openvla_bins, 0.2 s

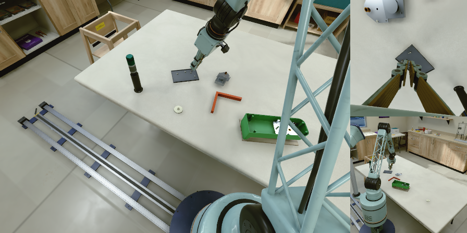R 106 -274 875, -24 28 93, -67 65 -37, 6. Base. Head 2 57. Camera 664, 0 -55 -84

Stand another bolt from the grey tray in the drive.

135 127 128 119 134 119 10 128 128 128 128 128
